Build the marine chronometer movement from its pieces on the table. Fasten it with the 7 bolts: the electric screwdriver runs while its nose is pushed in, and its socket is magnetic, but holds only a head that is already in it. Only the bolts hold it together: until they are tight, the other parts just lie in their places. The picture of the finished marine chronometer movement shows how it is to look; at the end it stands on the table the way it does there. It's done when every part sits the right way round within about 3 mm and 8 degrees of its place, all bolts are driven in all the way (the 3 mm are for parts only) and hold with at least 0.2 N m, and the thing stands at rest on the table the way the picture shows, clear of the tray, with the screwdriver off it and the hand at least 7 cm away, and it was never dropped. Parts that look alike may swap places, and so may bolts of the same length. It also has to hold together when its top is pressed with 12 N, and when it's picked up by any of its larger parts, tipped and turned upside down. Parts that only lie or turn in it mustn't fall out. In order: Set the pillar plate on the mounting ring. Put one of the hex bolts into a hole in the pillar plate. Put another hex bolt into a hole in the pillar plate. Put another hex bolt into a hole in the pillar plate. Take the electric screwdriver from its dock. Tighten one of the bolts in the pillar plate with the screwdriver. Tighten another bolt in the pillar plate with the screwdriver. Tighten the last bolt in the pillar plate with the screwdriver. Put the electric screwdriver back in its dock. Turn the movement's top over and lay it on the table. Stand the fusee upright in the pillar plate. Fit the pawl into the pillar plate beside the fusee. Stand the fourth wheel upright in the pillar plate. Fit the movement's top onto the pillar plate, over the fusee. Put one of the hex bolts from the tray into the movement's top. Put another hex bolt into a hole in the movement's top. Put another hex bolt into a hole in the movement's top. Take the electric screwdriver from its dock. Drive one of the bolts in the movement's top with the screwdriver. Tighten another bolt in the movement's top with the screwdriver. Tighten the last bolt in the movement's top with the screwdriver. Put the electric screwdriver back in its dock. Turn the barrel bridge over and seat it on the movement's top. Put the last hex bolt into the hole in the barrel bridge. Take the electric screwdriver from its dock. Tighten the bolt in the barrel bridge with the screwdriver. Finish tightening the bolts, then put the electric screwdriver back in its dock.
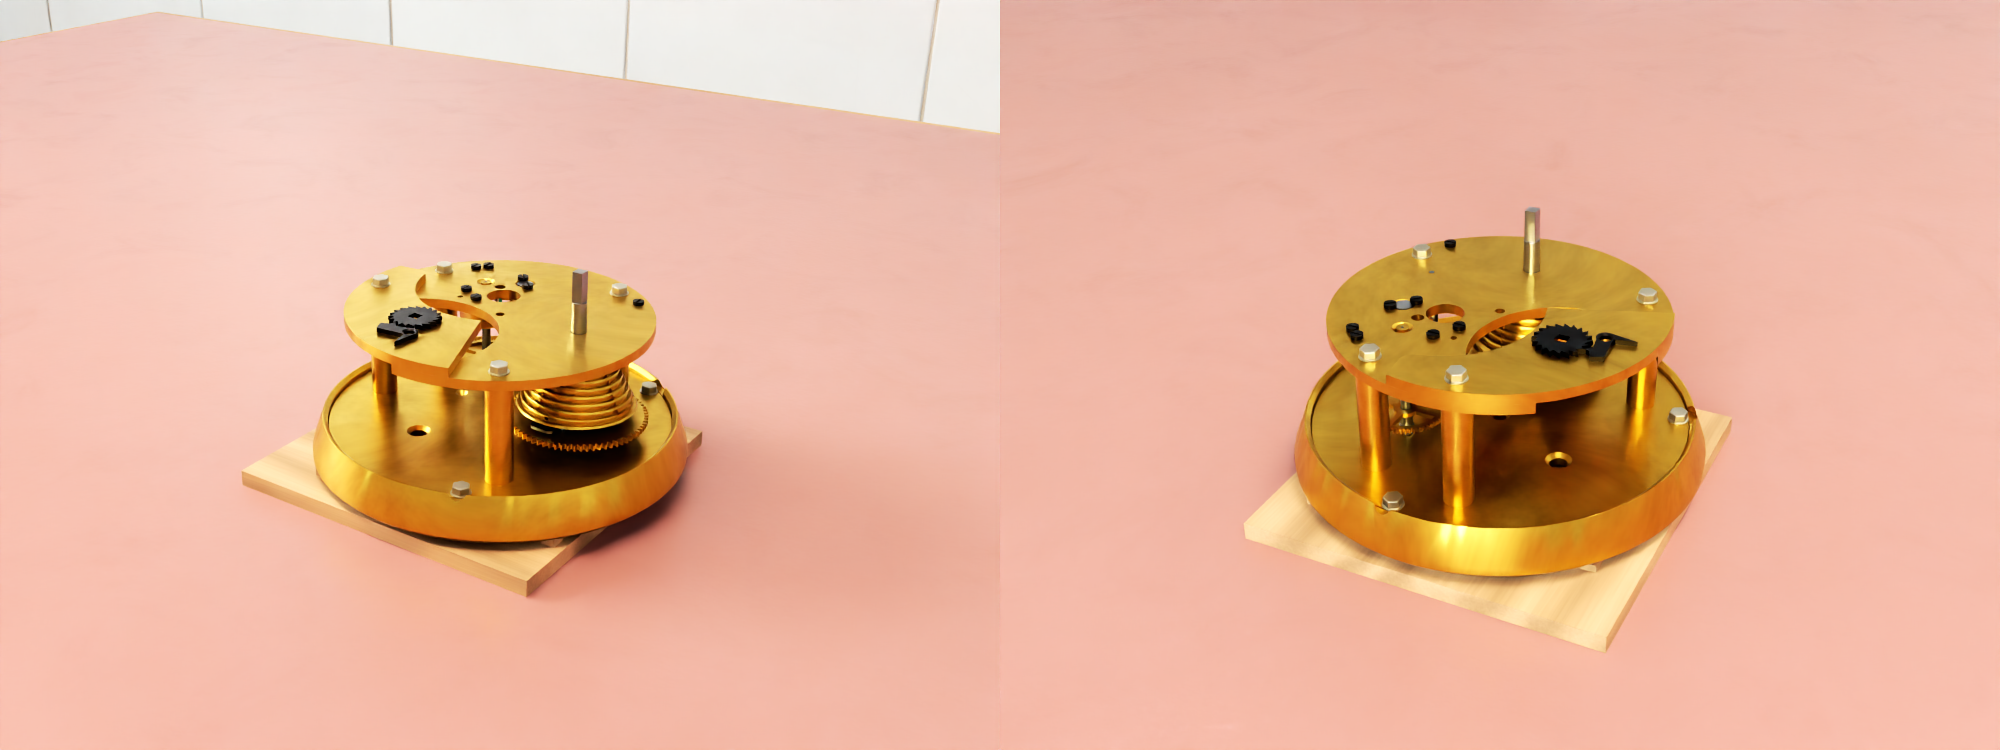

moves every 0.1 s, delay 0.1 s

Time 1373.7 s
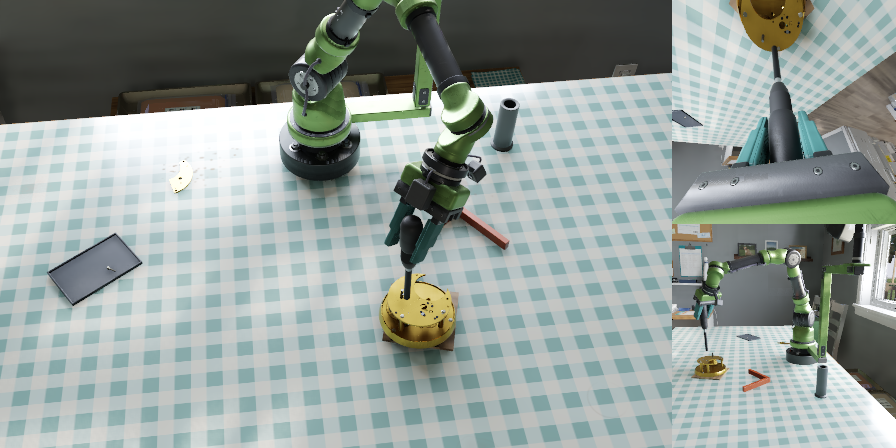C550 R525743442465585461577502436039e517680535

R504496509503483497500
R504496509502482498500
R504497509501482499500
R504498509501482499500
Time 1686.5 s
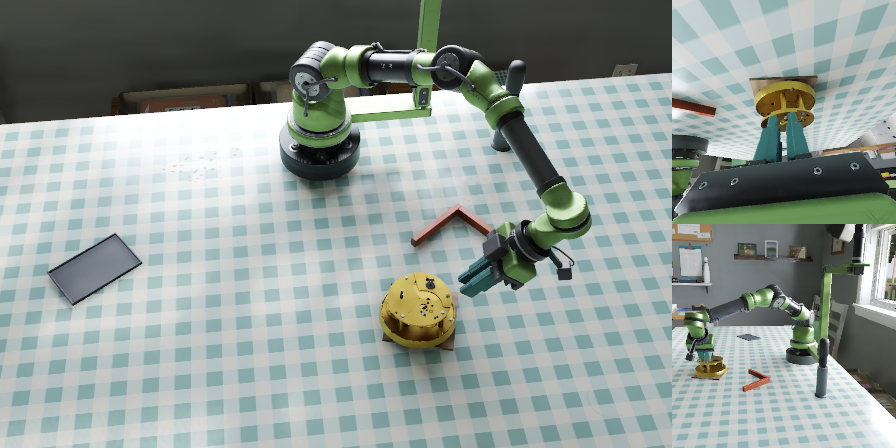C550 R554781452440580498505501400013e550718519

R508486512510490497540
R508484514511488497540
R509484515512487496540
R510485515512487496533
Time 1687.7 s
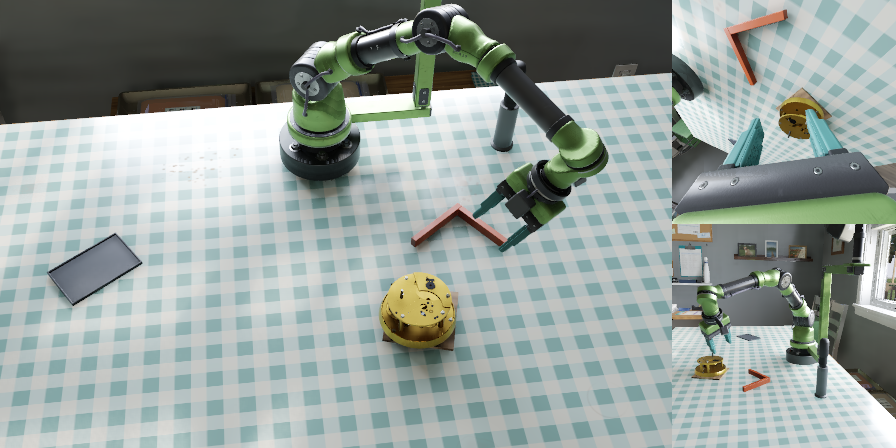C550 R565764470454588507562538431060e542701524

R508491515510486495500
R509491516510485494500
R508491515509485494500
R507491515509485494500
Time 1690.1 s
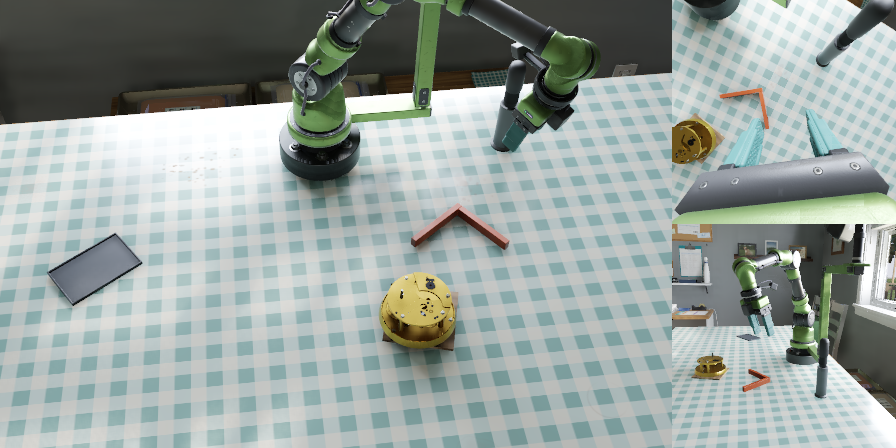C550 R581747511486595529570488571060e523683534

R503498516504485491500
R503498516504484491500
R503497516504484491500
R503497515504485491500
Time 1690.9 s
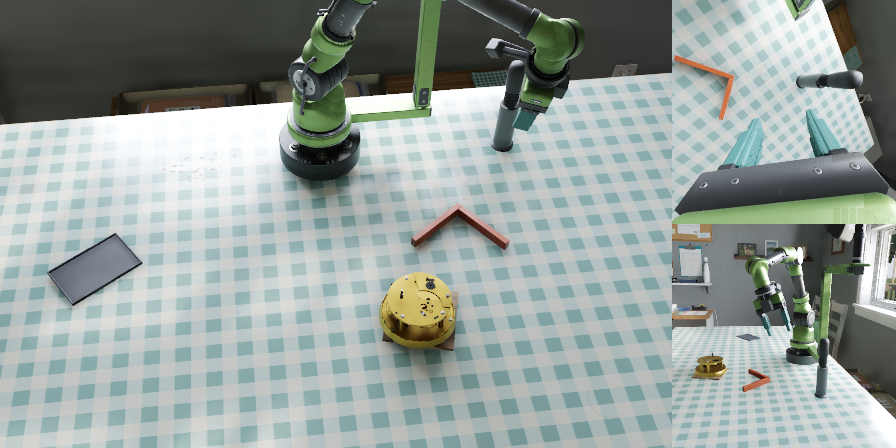C550 R583745525498593536524466591060e516679538

R502500515502484490500
R502499514502485490500
R502499515502485490500
R501500515501485489500
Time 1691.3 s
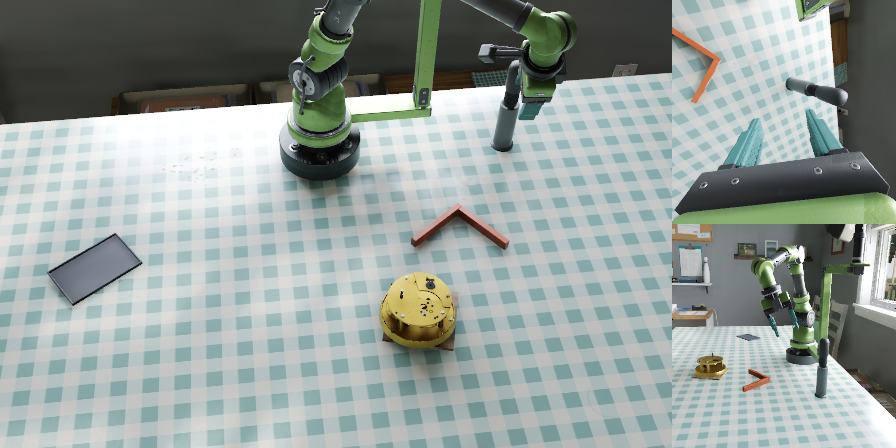C550 R584745532503592539496461592060e513677540

R501500515501485489500
R500500515501485489500
R500500515501485489500
R500501515501485489500
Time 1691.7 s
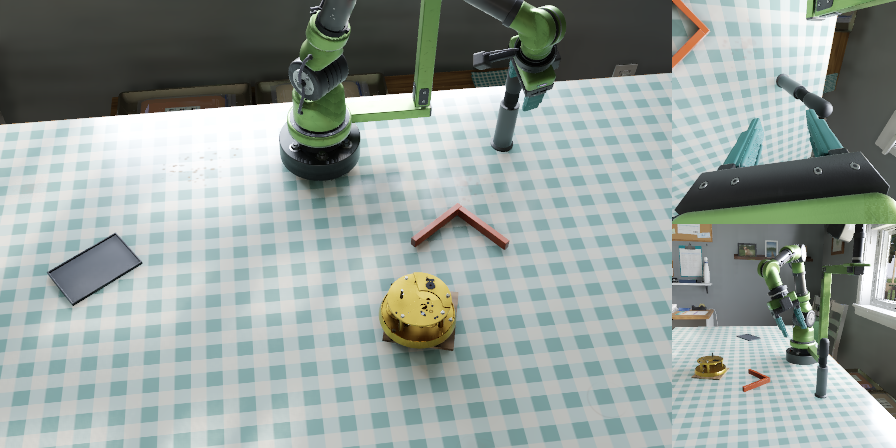C550 R585745539510590543466463586060e508675543

R501501514501485489500
R501502514500486489500
R500502514500486489500
R499502515500486489500
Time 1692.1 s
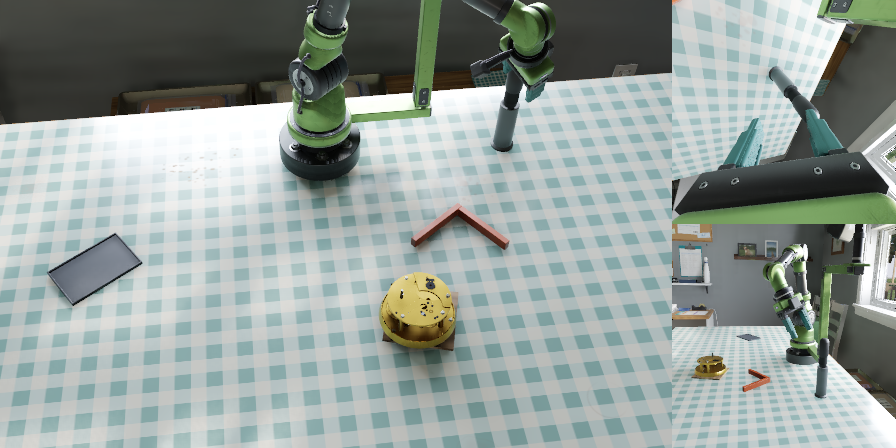C550 R585746545515588545444469577060e506674545

R500503515499486488500
R500505515499486488500
R500507514499486488500
R500507514499486488500
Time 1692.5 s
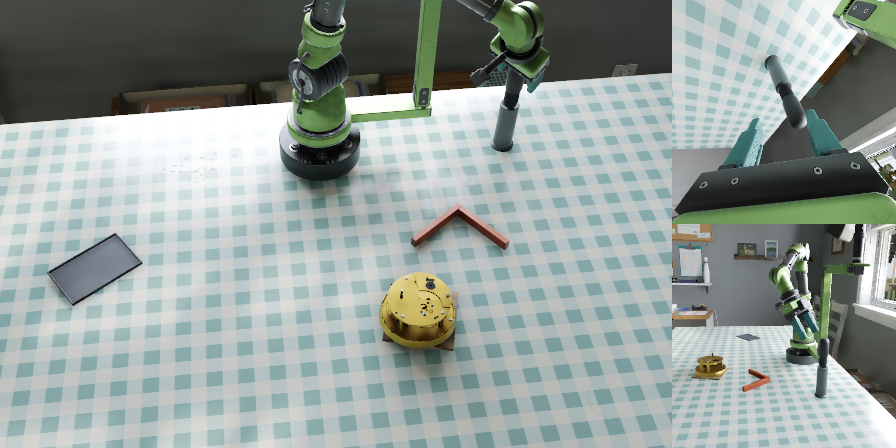C550 R585748552521585549422484561060e503673548

R500507514499487489500
R500507512499489490500
R500507509499491492500
R499505506499494495500
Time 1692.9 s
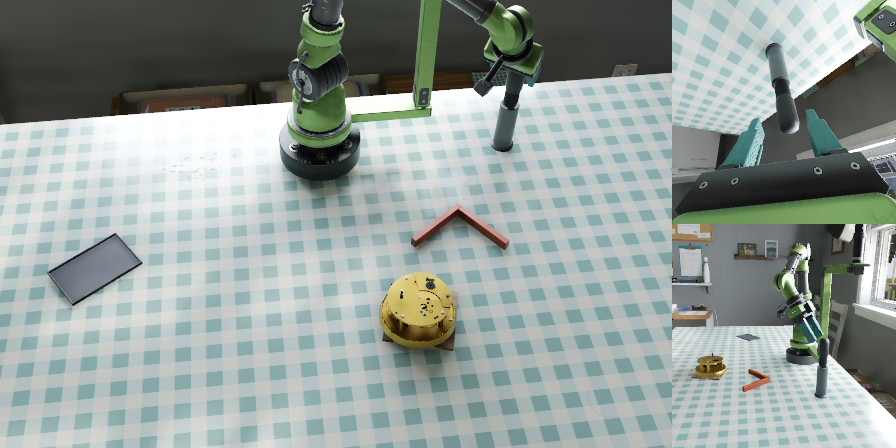C550 R585751557524582551412496548060e502673549

R499503504499497497500
hold
hold
hold
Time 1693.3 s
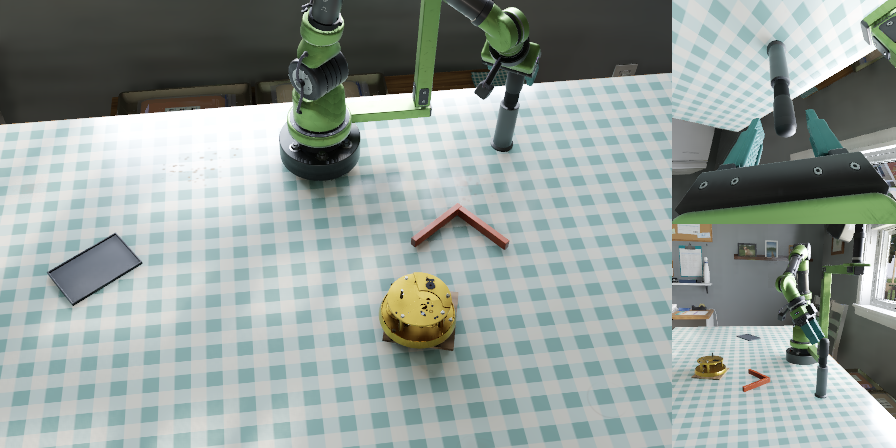C550 R584752558525582551410500544060e502673549

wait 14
R501502501
R501504502
R501506504
R502508505
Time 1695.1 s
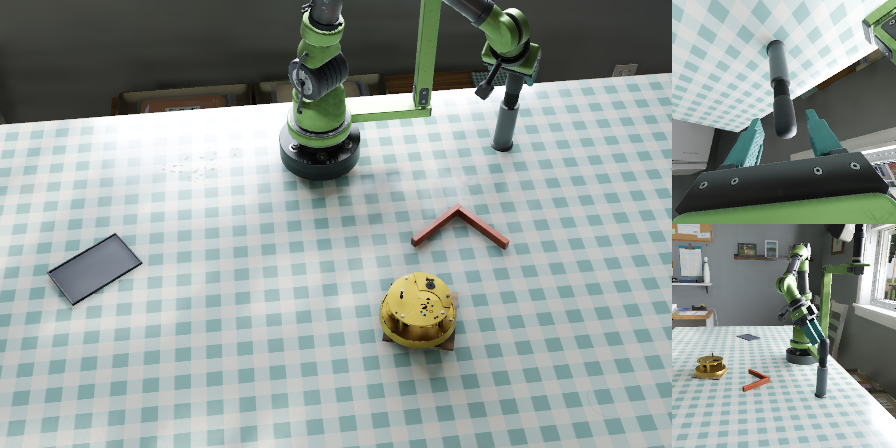C550 R585754559525582551410500544060e502673549

R503510506
R503511506
R503510506
R503509506500500499500
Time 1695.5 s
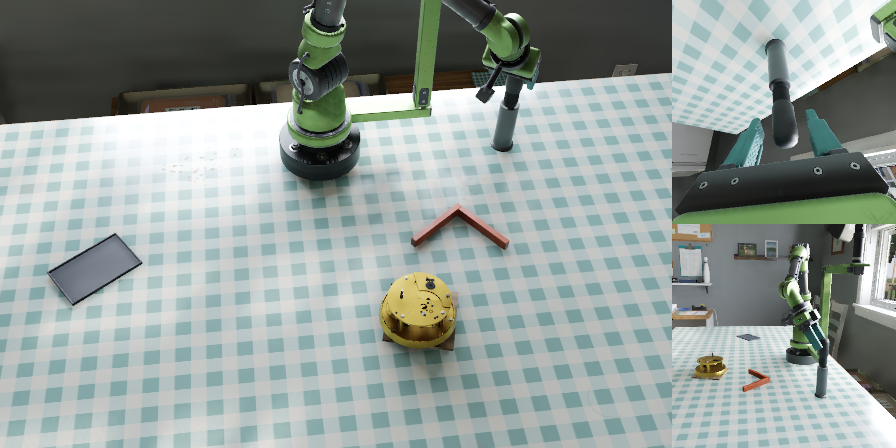C550 R586757561525582551410500544060e504674548

R503509506
R503509506
R503508506
R502508506
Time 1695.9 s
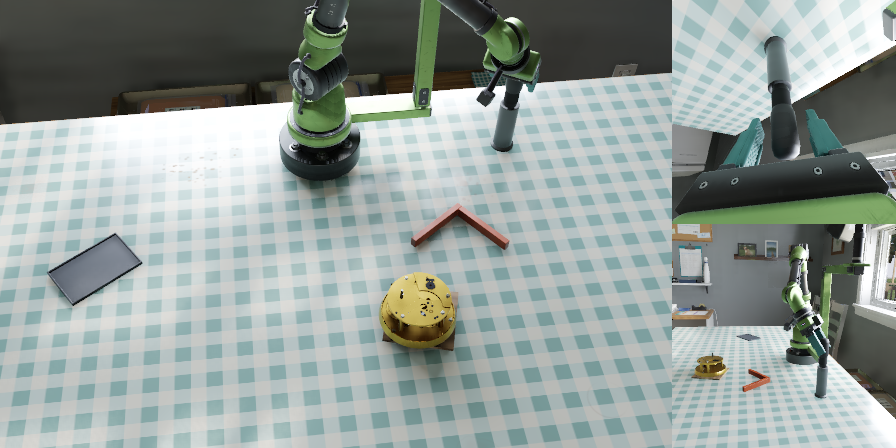C550 R587761564526582551410501544060e506674546

R502508505
R502507504
R502505503
R501503502
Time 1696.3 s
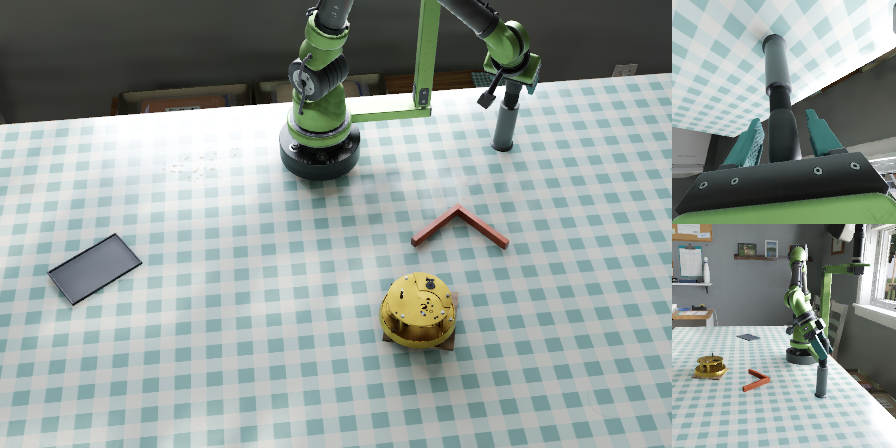C550 R588765566526582551410501544060e508675545

hold
R500501500
R500500500500500500460
R500500500500500500460
R500500500500500500460
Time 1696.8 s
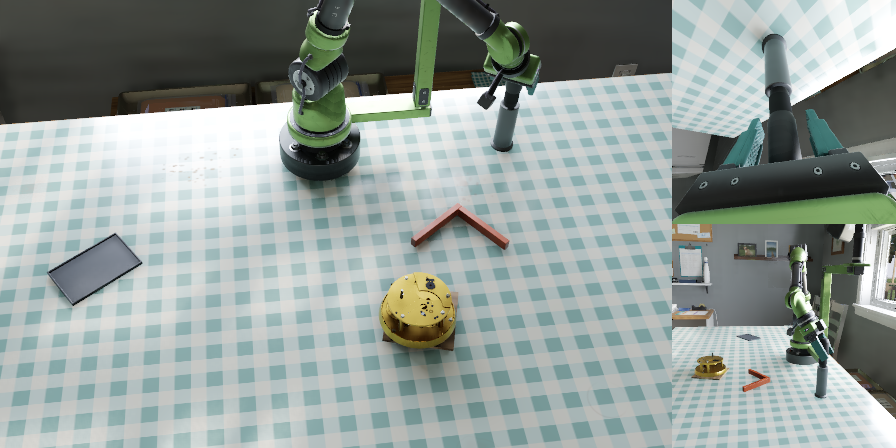C550 R588765567526582551410501544060e509675545

hold
R500500500500500500460
R500500500500500500490
R500500500500500500490
R500500500500500500490
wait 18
R500498500
R500494499
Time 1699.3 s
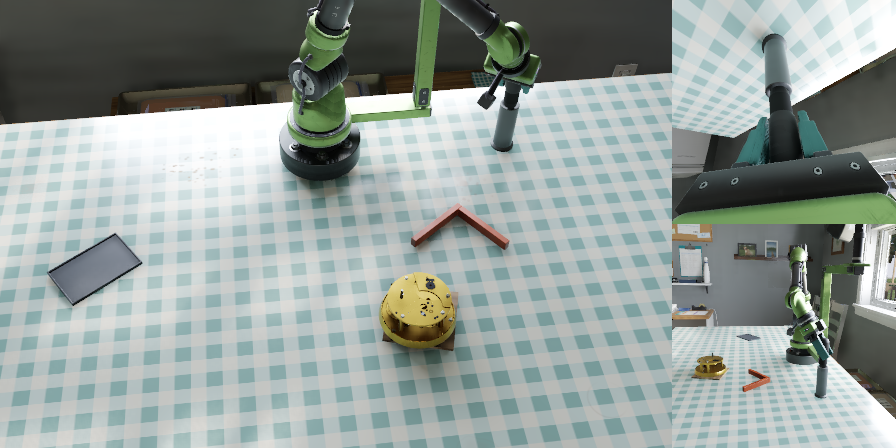C550 R588765567526582551410501544039e509675545

R500486499
R500478500
R500471501
R499466501
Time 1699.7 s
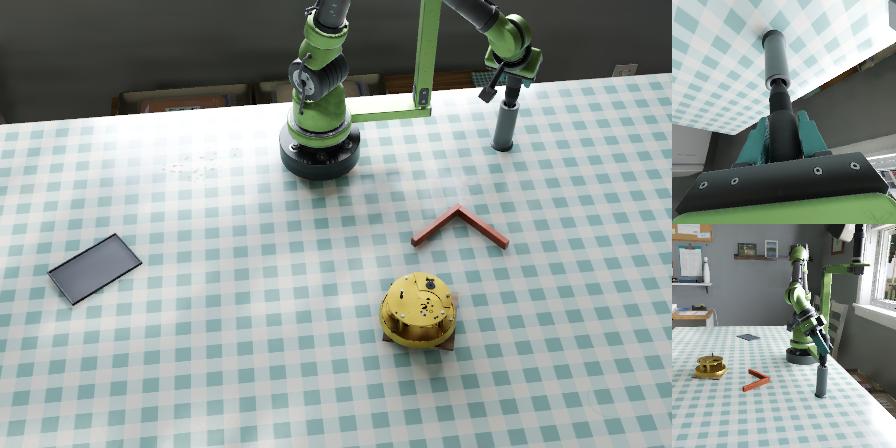C550 R588760566526582551410501544039e506674547

R500463501
R501463501
R501466498500501501500
R501471493499503502500
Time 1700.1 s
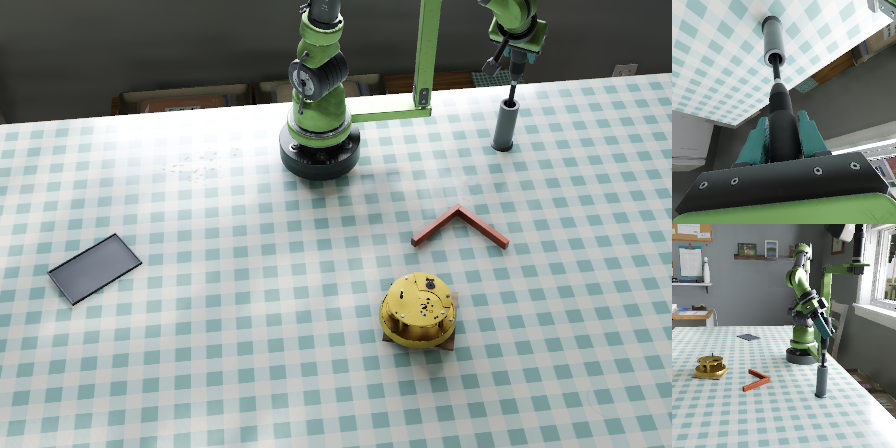C550 R588743567526582551410501544039e500672552

R501478487499506504500
R501487481498510505500
R501495475497512506500
R501500471497514507500
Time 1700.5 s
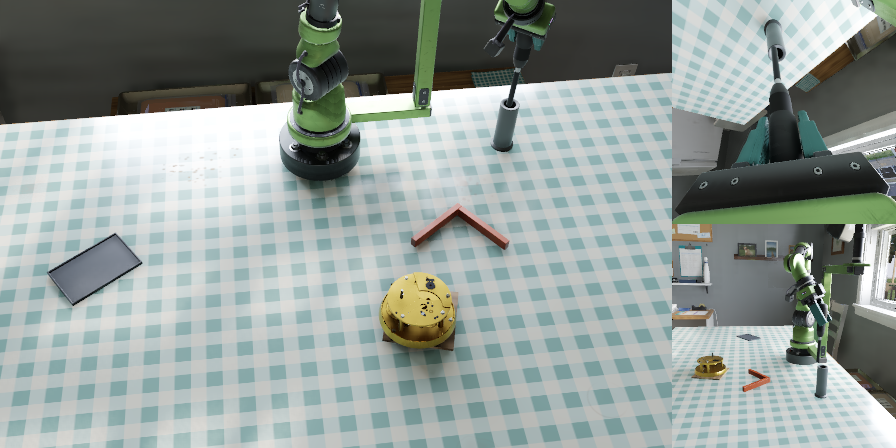C550 R588735561526584547415497553039e499672552

R500503469497516508500
R499504468496517507500
R498504467496517506500
R498503467496517506500
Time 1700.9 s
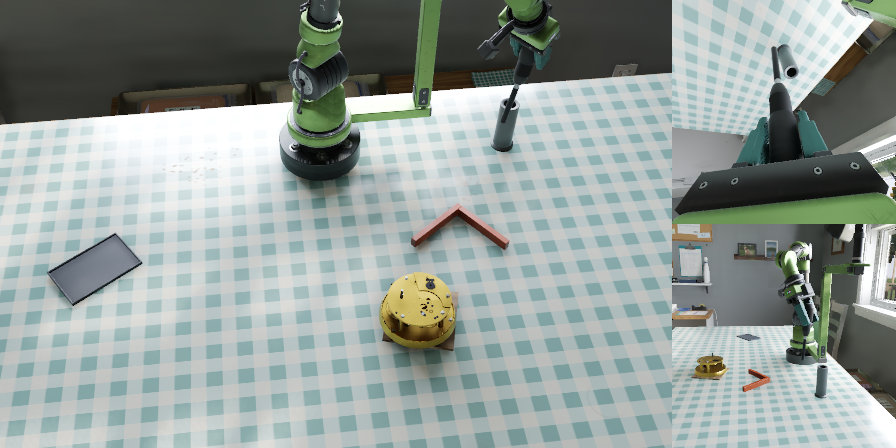C550 R589736548526589536430491571039e500673551

R497502467496517506500
R497502467496517505500
R496502465496517504500
R495501465496517504500
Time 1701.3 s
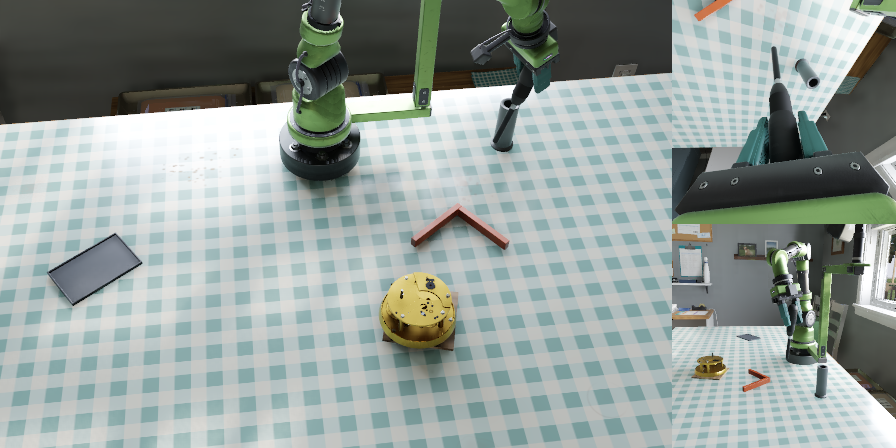C550 R587737534526593524452491587039e501673549

R494501466496518504500
R493503467496518503500
R492504468496518502500
R491504467496518502500
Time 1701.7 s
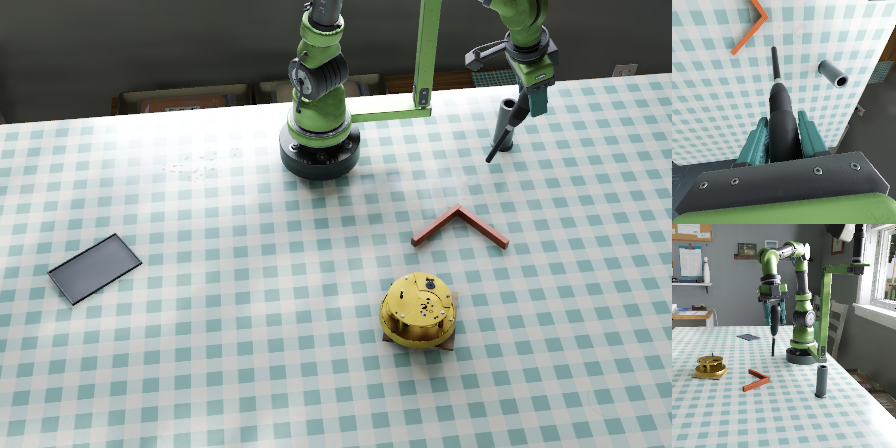C550 R585738519526596512477494597039e501673547

R491503467496517501500
R490502467496518500500
R489503468496518500500
R488503467496518500500
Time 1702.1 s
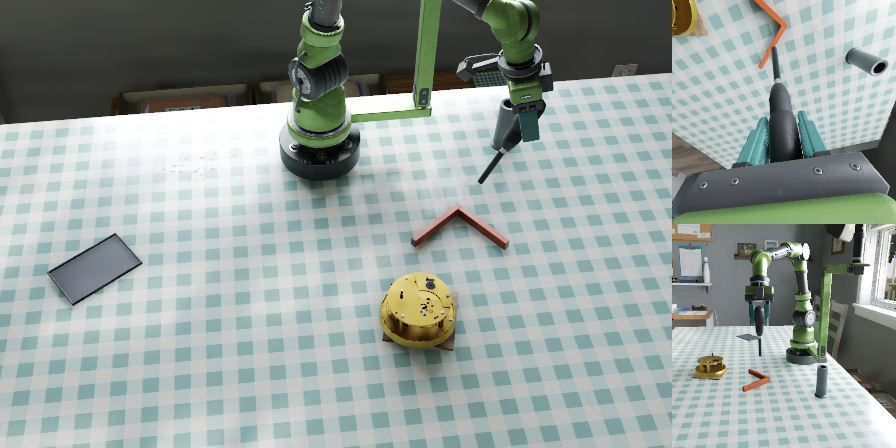C550 R581740504526597499504500600039e501673546

R487503467496518499500
R485502467495518498500
R485502467495517498500
R485502467496517497500
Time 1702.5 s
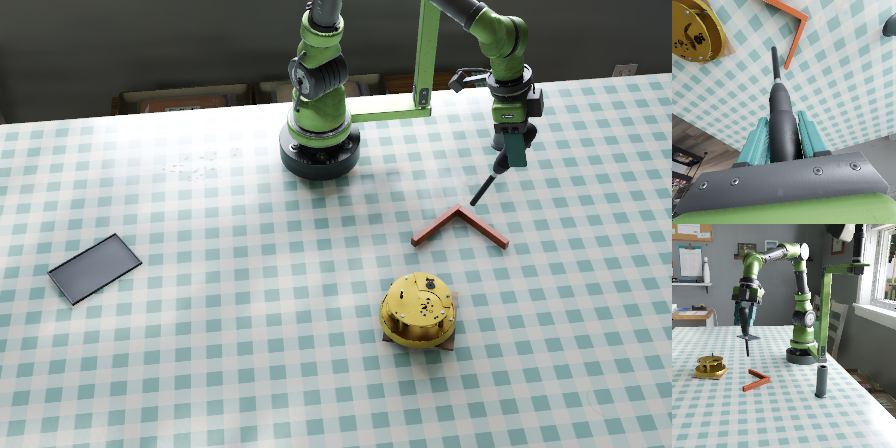C550 R575742490526596486531506595039e500673546

R484502468496517497500
R483501469496518496500
R483501470496518495500
R482502470496517495500
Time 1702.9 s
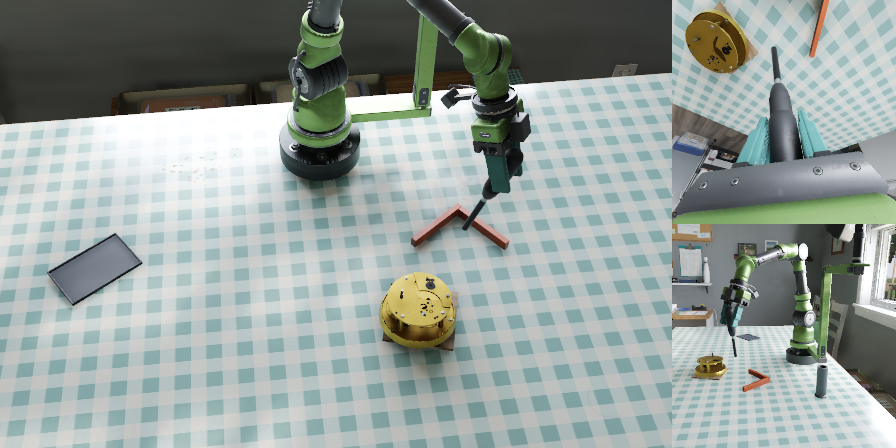C550 R568743474525593472558509581039e500673544

R481503471496517495500
R480502470495517494500
R480501471495516493500
R479501471496516493500
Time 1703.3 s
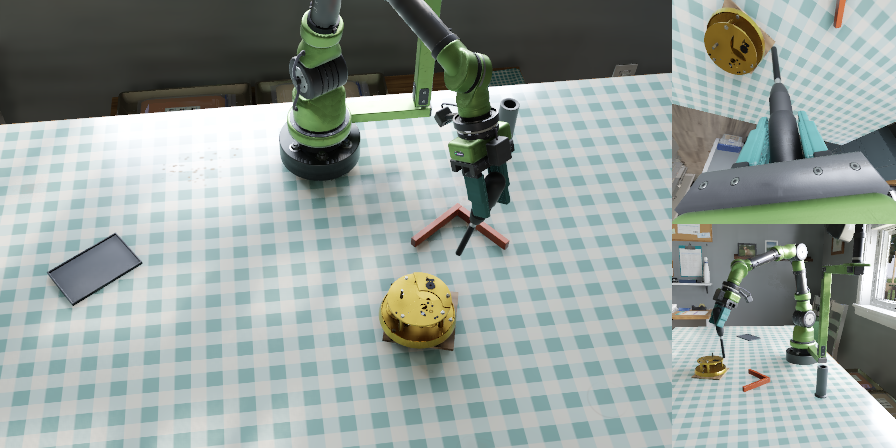C550 R561744462524589461576508565039e499673543

R480500474496515493500
R482500478496513493500
R485500482497510495500
R489499488498507497500
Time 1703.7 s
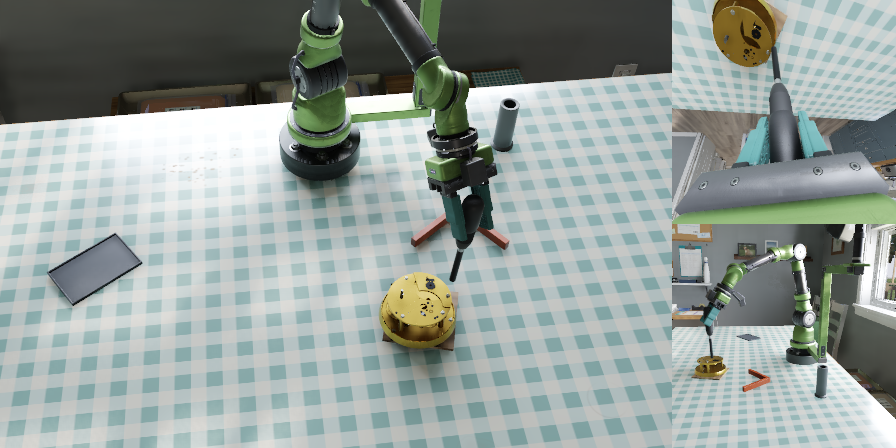C550 R552745451524584450589502546039e499674542

R494499493499504498500
R497499497499502499500
hold
R500499501
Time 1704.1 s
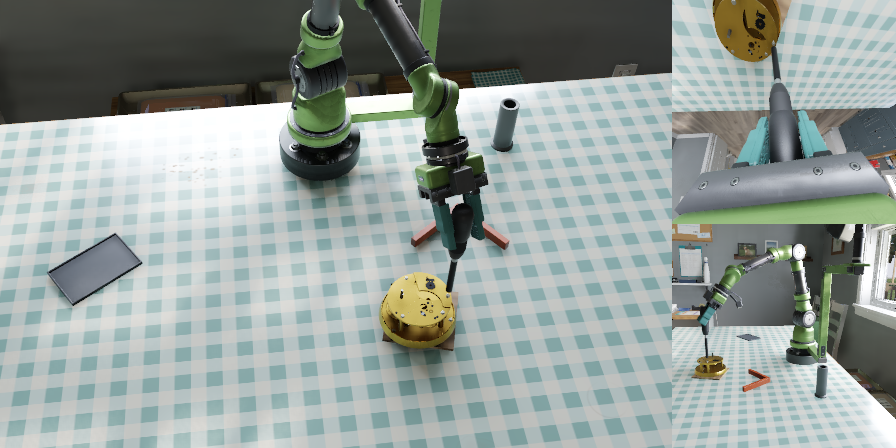C550 R549745447523582447592500539039e499674541

hold
hold
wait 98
R500501500
R500502500
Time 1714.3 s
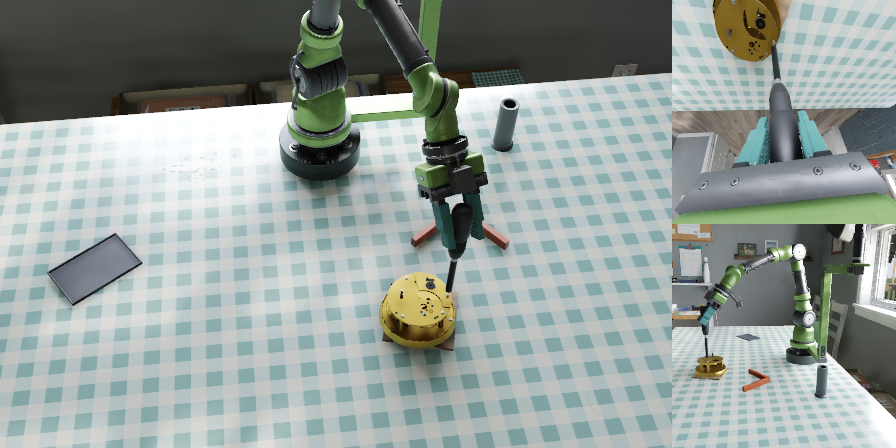C550 R549745447523582447592500539039e498674542

R500504500
R500505501
R500506501
R500506500
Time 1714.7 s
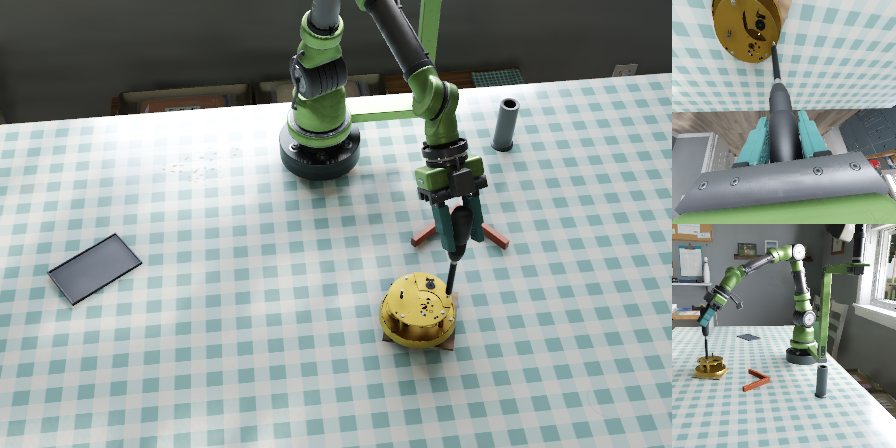C550 R549747447523582447592500539039e499674541

R501504500
R501503501
R500502501
R499504500
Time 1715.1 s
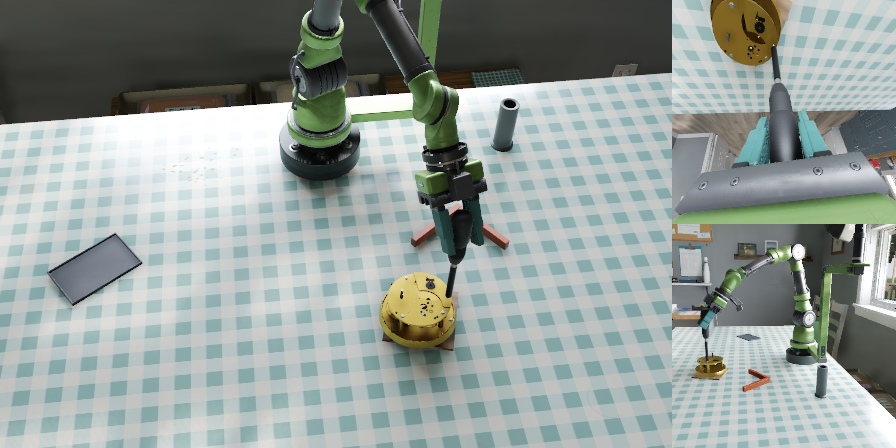C550 R549749447523581447592500539039e499674541

R500505500
R500505500
R500505500
hold
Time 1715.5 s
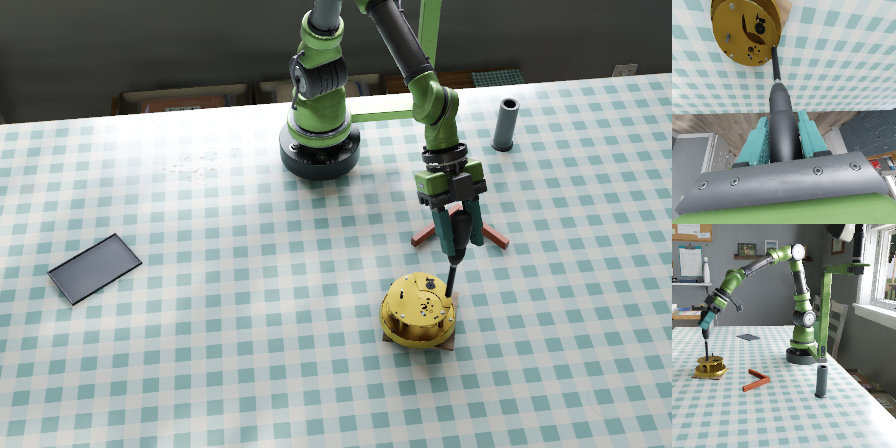C550 R549749447522582447592500539039e499674541

hold
hold
hold
hold
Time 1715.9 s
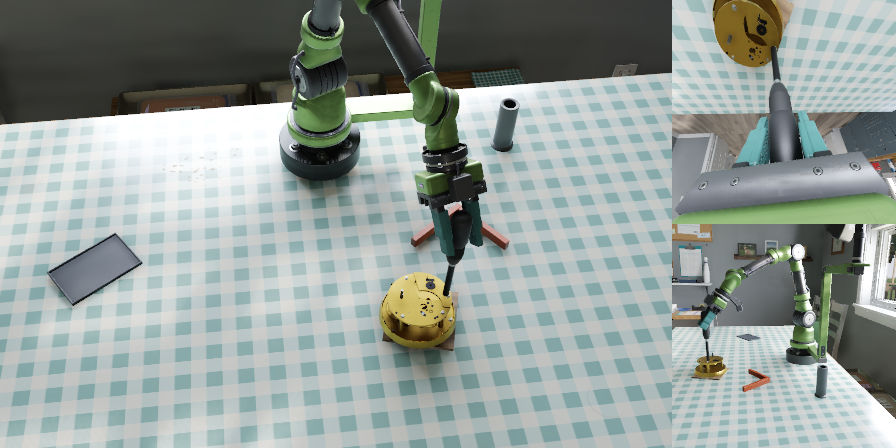C550 R549749447522582447592501539039e499674540

hold
hold
hold
hold
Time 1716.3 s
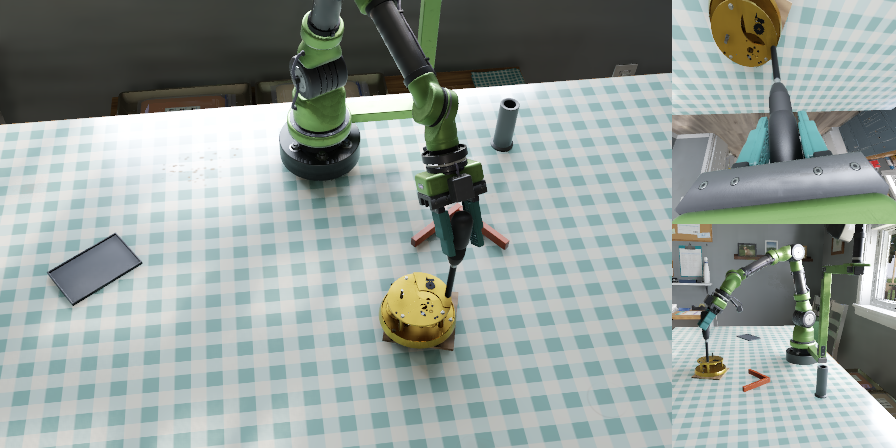C550 R549749447523581447592500539039e499674540

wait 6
R499502500
R499501500
hold
R498501501
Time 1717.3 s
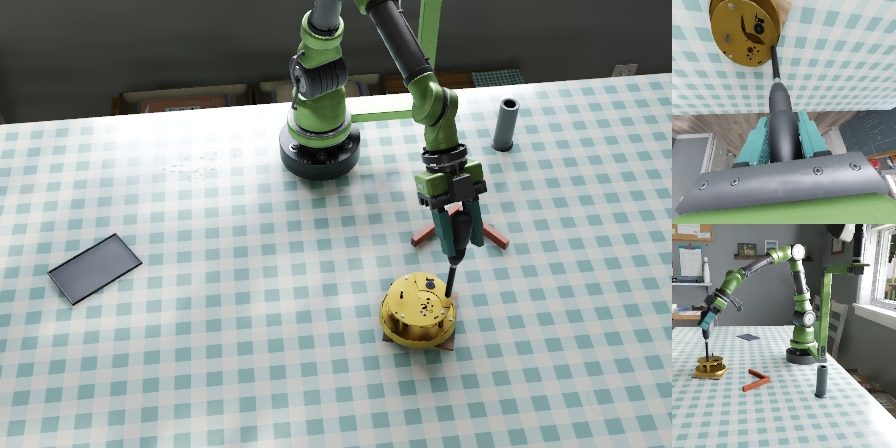C550 R549749447523581447592500539039e499674540

R498500501
hold
hold
hold
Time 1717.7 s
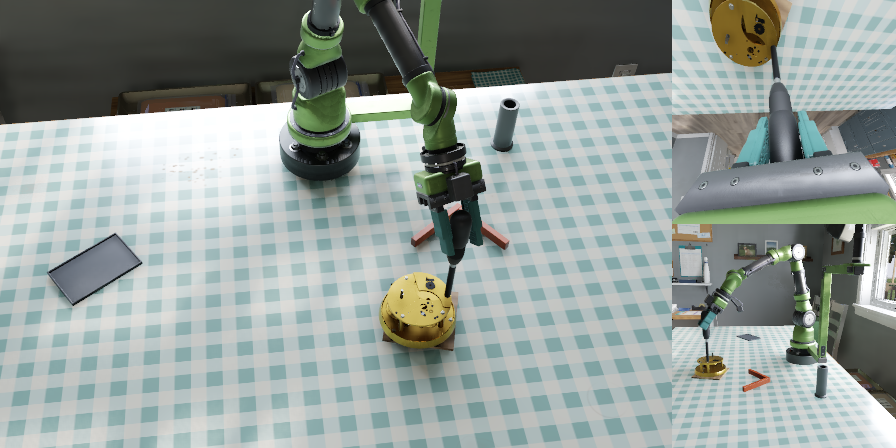C550 R549749447523581446592500539039e499674541

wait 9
R499502501
R499503501
R499504501501500501500
R499504501
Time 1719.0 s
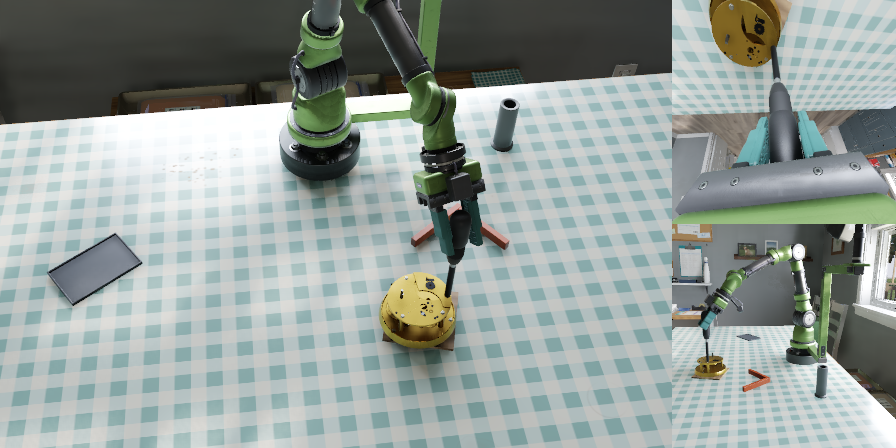C550 R549749448524581446592499539039e499674541

hold
R500504501
hold
hold
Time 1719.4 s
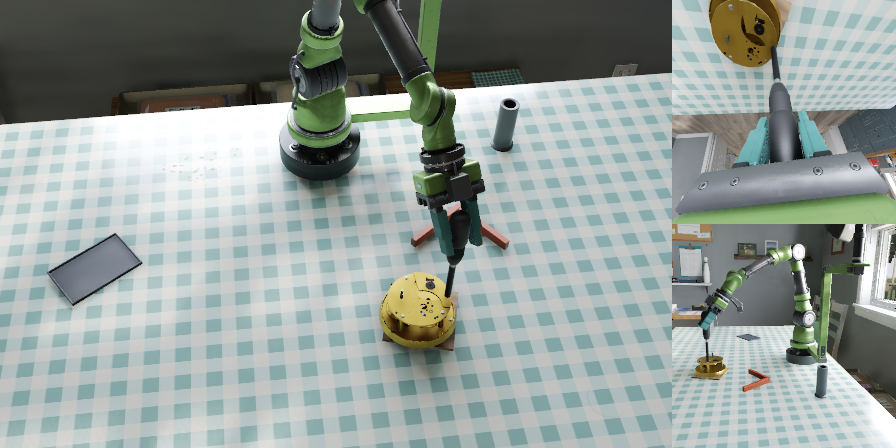C550 R549750448524581446592500539039e499674541

R499504501
R499505501
R499505500
hold
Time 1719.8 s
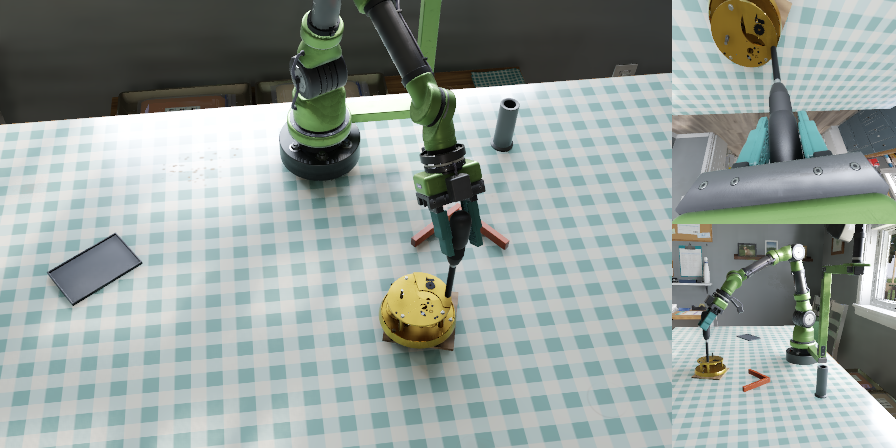C550 R549750448524581446592499539039e499674541

hold
hold
R500504501
hold
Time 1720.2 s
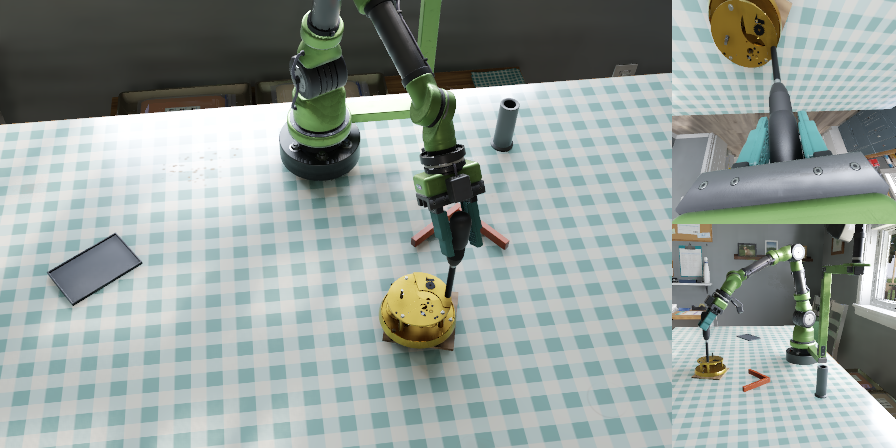C550 R549750448524581446592499539039e499674541

hold
hold
hold
hold
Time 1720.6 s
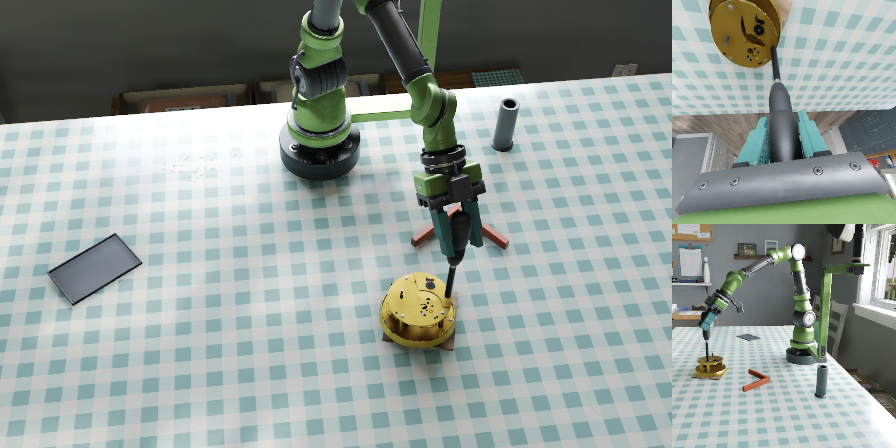C550 R549750448523581446592500539039e499674541

hold
hold
hold
hold
